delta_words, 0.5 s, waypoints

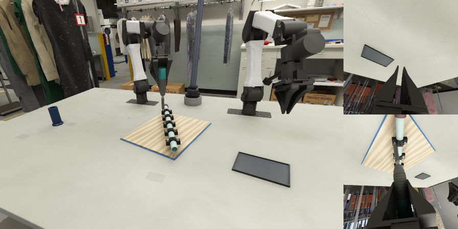R -50 202 784, 19 80 -57, 95 0 31, 31. L 366 253 564, -2 91 -42, 100 0 -5, 12. Camera 381, -2 41 91, 100 4 0

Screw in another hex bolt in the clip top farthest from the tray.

R down 4 tipaway 0 close 10 L right 0 cw 1 open 1
